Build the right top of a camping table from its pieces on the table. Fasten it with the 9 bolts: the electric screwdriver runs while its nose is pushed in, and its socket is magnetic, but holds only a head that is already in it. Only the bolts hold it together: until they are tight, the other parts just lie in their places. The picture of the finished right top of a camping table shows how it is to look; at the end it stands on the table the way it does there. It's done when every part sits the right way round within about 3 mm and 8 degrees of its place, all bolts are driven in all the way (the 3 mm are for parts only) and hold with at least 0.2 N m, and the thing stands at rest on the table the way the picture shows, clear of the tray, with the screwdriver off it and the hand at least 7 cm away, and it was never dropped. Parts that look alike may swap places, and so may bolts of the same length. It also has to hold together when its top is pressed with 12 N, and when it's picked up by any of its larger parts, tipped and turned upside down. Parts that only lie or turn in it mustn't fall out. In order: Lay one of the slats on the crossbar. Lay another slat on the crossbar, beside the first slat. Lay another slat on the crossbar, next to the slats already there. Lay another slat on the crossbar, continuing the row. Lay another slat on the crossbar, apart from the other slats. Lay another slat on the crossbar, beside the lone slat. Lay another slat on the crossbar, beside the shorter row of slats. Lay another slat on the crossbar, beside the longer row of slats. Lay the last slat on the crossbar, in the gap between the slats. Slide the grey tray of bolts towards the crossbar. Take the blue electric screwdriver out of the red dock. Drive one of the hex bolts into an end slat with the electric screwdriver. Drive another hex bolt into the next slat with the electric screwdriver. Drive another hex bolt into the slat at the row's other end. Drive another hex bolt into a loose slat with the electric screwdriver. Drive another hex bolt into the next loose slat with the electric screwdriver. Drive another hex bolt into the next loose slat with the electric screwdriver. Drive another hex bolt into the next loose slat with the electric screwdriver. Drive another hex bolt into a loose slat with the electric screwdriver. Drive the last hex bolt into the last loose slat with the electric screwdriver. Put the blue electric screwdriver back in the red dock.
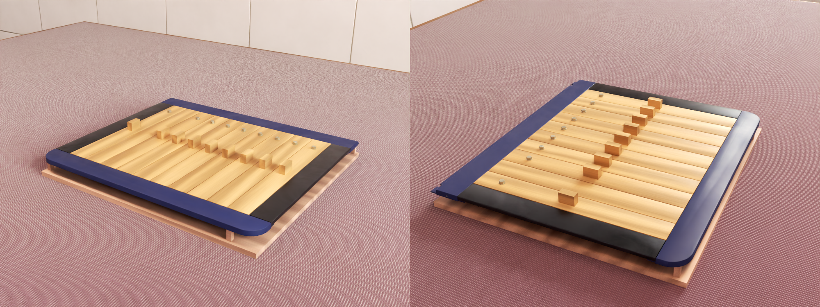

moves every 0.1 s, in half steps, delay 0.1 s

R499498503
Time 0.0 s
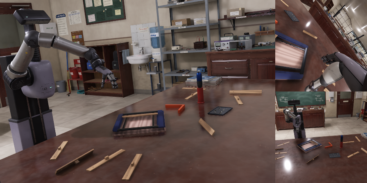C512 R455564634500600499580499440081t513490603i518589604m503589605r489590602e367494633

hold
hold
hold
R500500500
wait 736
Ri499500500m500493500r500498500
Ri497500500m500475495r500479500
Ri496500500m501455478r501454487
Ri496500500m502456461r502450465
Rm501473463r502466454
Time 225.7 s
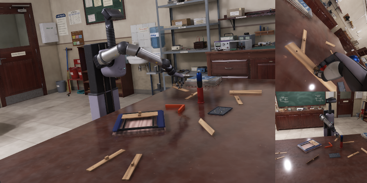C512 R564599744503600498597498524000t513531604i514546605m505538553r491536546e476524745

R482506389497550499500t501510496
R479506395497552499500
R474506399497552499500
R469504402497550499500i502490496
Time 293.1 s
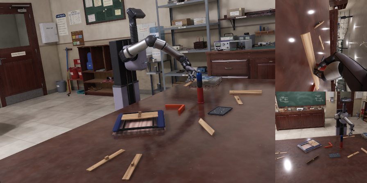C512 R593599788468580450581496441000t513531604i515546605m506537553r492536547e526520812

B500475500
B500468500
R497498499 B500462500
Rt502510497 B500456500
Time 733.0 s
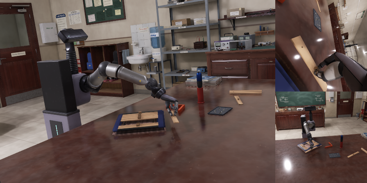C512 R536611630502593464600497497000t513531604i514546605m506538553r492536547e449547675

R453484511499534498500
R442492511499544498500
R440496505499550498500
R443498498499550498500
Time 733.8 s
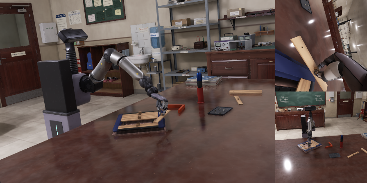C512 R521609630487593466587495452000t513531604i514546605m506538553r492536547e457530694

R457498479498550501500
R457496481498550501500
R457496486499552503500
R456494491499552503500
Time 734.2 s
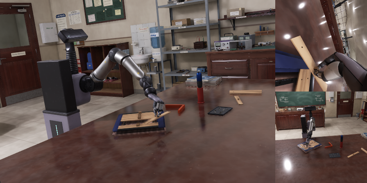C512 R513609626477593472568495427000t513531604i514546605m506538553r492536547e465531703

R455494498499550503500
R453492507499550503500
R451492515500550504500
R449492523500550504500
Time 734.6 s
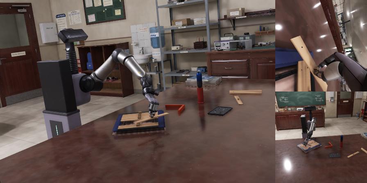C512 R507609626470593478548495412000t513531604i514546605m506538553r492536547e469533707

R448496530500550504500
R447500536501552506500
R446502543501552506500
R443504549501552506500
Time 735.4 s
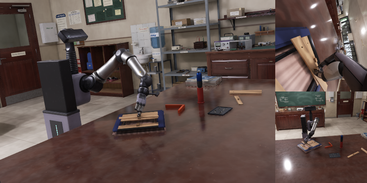C512 R490610638458591499497498400000t513531604i514546605m506538553r492536547e474534718

hold
hold
hold
hold
hold
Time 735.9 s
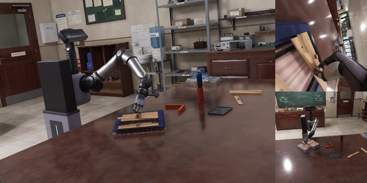C512 R489611639457590501492498400000t513531604i514546605m506538553r492536547e474535718

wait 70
Ri502490497
hold
hold
Ri501489496
hold
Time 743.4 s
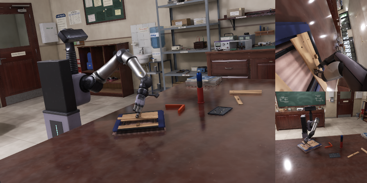C512 R489611639457590501492498400000t513531604i514547606m506538553r492536547e474535718

hold
hold
hold
hold
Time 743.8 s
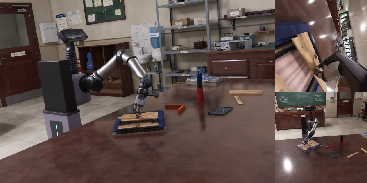C512 R489611639457590501492498400000t513531604i513547606m506538553r492536547e474535718

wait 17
R499504503499500498500
R499516503498502497500
R498526504499502494500
R498532504499502494500
R499528503499502494500
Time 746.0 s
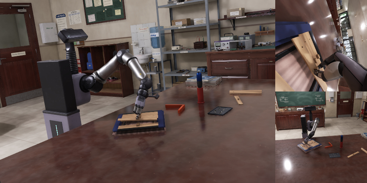C512 R489614639459591501491497400000t513531604i513547606m506538553r492536547e475535718

R504520502499502494500
R507512500499502494500
R507508500499500494500
R506504499499500494500
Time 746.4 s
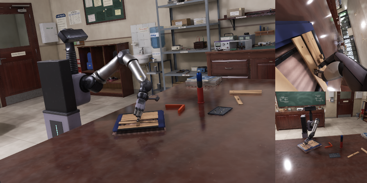C512 R490617639462593501490497401000t513531604i513547606m506538553r492536547e476537718

R501504497499500494500
R497504495499500494500i502489495
R496502493
R496502493t502510497
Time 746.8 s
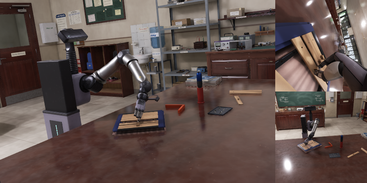C512 R490618638465594501490497401000t512531604i514546605m506538553r492536547e476537717

Ri502489496
R499500498
Rt502511496
hold
hold
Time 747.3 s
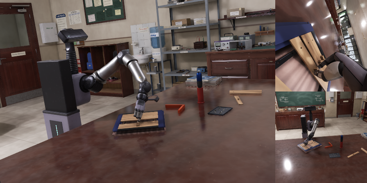C512 R490619637466594500490497401000t512531604i514546605m506538553r492536547e476537716

hold
hold
hold
hold
hold
hold
hold
hold
hold
hold
hold
hold
Rt503511496
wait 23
Ri501490496
hold
hold
hold
hold
hold
hold
hold
hold
hold
hold
hold
hold
hold
hold
hold
hold
hold
hold
hold
hold
Rt504511496
hold
hold
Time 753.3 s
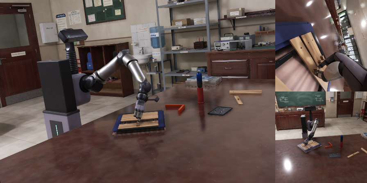C512 R490619637466594500490497401000t513531604i514546605m506538553r492536547e476537716

Rt501510497i502490496
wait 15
R499498498500504500500
R499498494500506500500
hold
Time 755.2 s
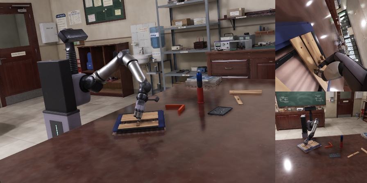C512 R490619637466594501489497401000t513533604i514544605m506538553r492536547e476537716

hold
hold
hold
hold
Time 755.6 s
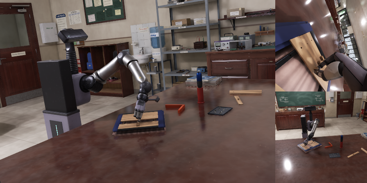C512 R490619636466594501488497401000t513533603i514543604m506538553r492536547e476538715

hold
hold
hold
hold
hold
hold
hold
Rt501508497
hold
hold
hold
hold
hold
hold
hold
hold
hold
hold
hold
hold
hold
hold
hold
hold
hold
hold
hold
hold
hold
hold
hold
hold
hold
hold
hold
Rt502508497
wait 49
Ri501493498
hold
Rt502509497
Ri501492497
hold
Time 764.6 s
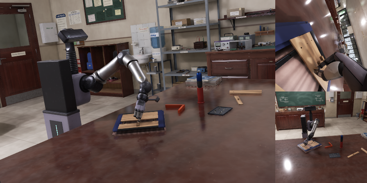C512 R490619636466594501488497401000t513534603i515543605m506538553r492536547e476538715

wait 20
Rt501509497
hold
hold
hold
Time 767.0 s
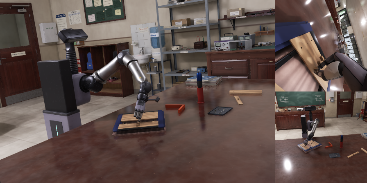C512 R490619636466594501488497401000t513534604i514543605m506538553r492536547e476538715

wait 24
Ri501491496
hold
Rt502509497
Ri501492497
hold
hold
hold
hold
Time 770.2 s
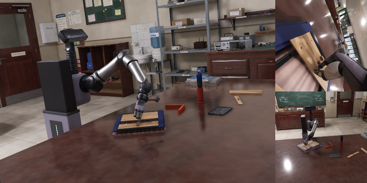C512 R490619636466594501488497401000t513534604i514543605m506538553r492536547e476538715

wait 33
Ri502491496
hold
hold
Rt500510496
hold
hold
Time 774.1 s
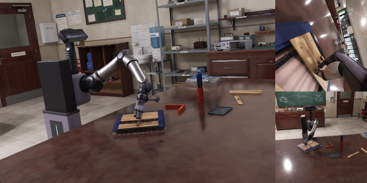C512 R490619636466594501488497401000t513534604i515542605m506538553r492536547e476538715

Rt501509497
Rt501510497i501490496
Rt503521490i503479489m500500501r500500501
R500498500t504528485i504473483
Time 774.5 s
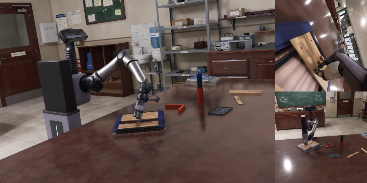C512 R490619636466594501488497401000t513534604i515542605m506538553r492536547e476538715

Rt502513495i502487494
Rt500499500i500501500m500500499r500500499
Rt500497500i500503500m500500499r500500499
Rt500497500i500504500
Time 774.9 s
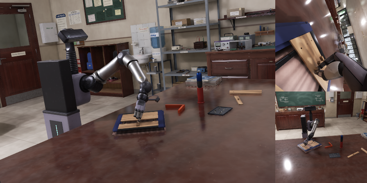C512 R490618636466594501488497401000t512533604i514543605m506538553r492536548e476538715

Rt501497500
hold
Ri500503500m500499503r500499503
Rt500499500i499504500m500500505r500498505
R498496501t500496501i499507501m500500505r500498505
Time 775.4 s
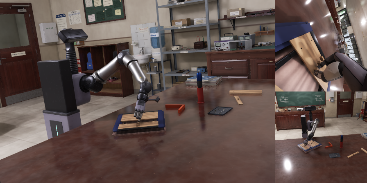C512 R490619636466594501488497401000t513529604i514546605m506537553r492536548e476538715

R498494501m499500505r500499505
R501484502t500496500m499500505
R505472501t500499500i499503500
R508444502t500496500i499506500r500500501
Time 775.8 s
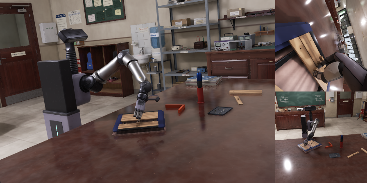C512 R490618636466594501488497401006t513526605i513552605m505537560r492534554e476538715

R505416501t500499500i500502500m500500501r500500501
R501388502t500493500i500507500
R497372499t500498500i500501500
R497362499t500491500i500508500
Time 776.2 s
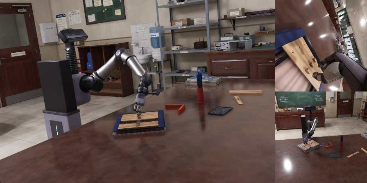C512 R491607636466594501488497401011t513523605i513556605m505537562r492534555e472533717

R497362499500502500500t500499500i500501500e471466517
R500380500t500493500i500507500e491486524
R501404502e508500525
R502438503
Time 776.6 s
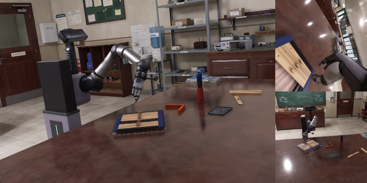C512 R491585636466594501487497401019t513518605i513562605m505537562r492534555e467526720

R502466503
hold
hold
hold
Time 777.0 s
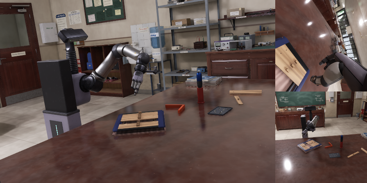C512 R491578636466594502487497401026t512514605i513566605m505537562r492534555e468526722

hold
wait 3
B502500500
B508500500
B515501500
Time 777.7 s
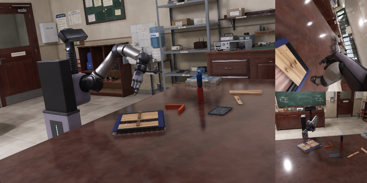C512 R491578636466594502487497401026t512513605i513566605m505537562r492534555e468526723

B523501500
B531501500
B538501500
B544502500
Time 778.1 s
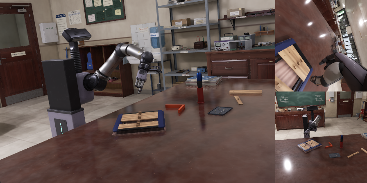C512 R498578645466594502487497401026t512513605i513566605m505537562r492534555e474526730

B550502501
B555502501
B560503500
B564503500
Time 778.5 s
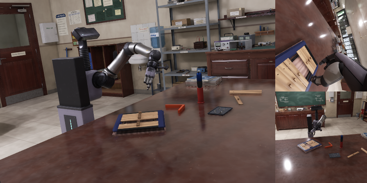C512 R511578663466594502487497401026t512513605i513566605m505537562r492534555e486526747

B567503500
B569503500
B571503500
B572502501
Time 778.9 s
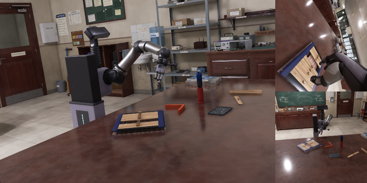C512 R528578687466594502487497401026t512513605i513566605m505537562r492534555e503526771

B572503501
B570503500
B568503500
B566502501
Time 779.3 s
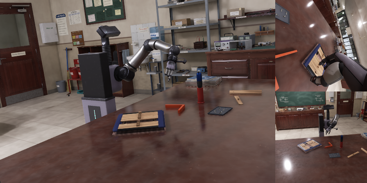C512 R547578713466594501487497401026t512513605i513566605m505537562r492534555e521526796

B563502501
B559502500
B554503500
B548502500
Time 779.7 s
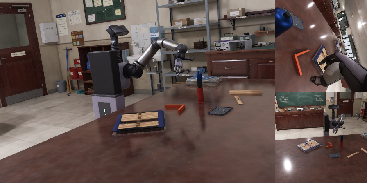C512 R563578735466594501487497401026t512513605i513566605m505537562r492534555e538526818

B542502500
B535501500
B528501500
B521501500
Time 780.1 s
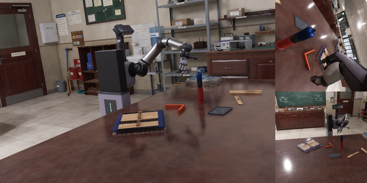C512 R573578749466594501487497401026t512513605i513566605m505537562r492534555e548526834

B513501500
B506500500
hold
hold
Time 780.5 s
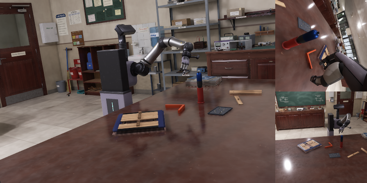C512 R575577753466594501487497401026t512513605i513566605m505537562r492534555e552526839

hold
hold
hold
hold
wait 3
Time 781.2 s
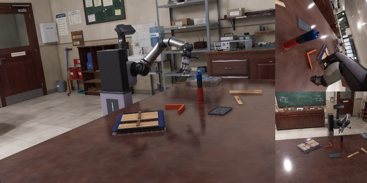C512 R575578752466594501487497401026t512513605i513566605m505537562r492534555e552526839

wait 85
R499498503
R511504507503494501500
R528512516504488502500
R557522532508476507500
R585532543512466509500
R604540553517458509500
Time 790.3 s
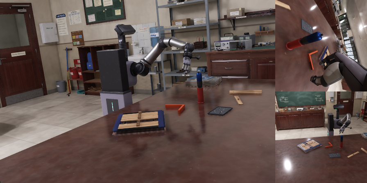C512 R579579754464593501493499400026t512513605i513566605m505537562r492534555e553527839

R611544556517454509500
R610546554517452509500
R606546552517452509500
R603546547517452506500
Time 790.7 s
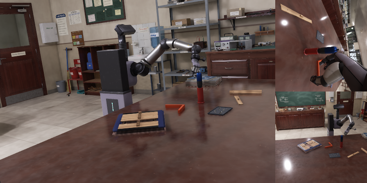C512 R596586763459591500517508402026t512513605i513566605m505537562r492534555e556531838

R599546544516452504500
R595546537517450502500
R588546532515450503500
R583542524514450501500
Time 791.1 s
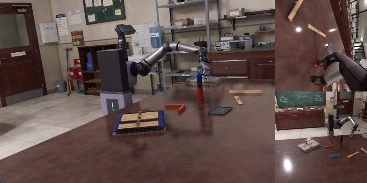C512 R613594770455589497542518411026t512513605i513566605m505537562r492534555e560537834

R577540518513450499500
R570536510512450497500
R565536504511448496500
R558532497510448494500
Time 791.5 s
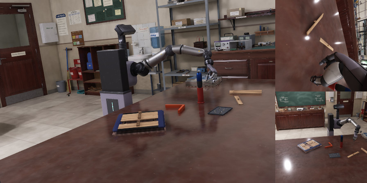C512 R625601773456589491565524428026t512513605i513566605m505537562r492534555e563544828

R554530490509448492500
R547526482507450492500
R541524479504450491500
R534518476503450489500
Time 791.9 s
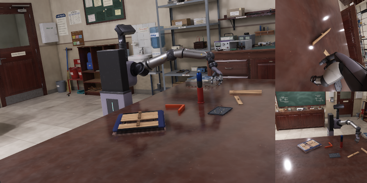C512 R635606772463591484583525451026t512513605i513566605m505537562r492534555e564553821

R528512472500450488500
R524506470498450485500
R520504470495450484500
R518502471493450483500
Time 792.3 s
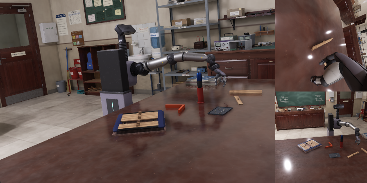C512 R640608767474593476595520476026t512513605i513566605m505537562r492534555e563559814

R516500472491450484500
R515500478488452484500
R513498483487452482500
R513498490486454483500
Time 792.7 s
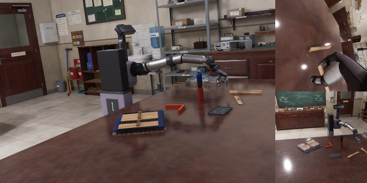C512 R643609762490594467599511502026t512513605i513566605m505537562r492534555e560562809

R514498496483454482500
R516498504483454482500
R520498511480454481500
R522498518480456481500
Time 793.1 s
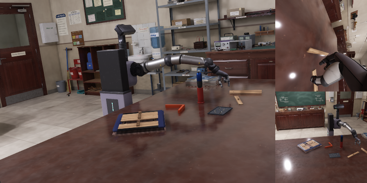C512 R646609760509591459596503527026t512513605i513566605m505537562r492534555e557560805

R526500524477456481500
R527500531476458482500
R531500538476458482500
R533500541477458483500
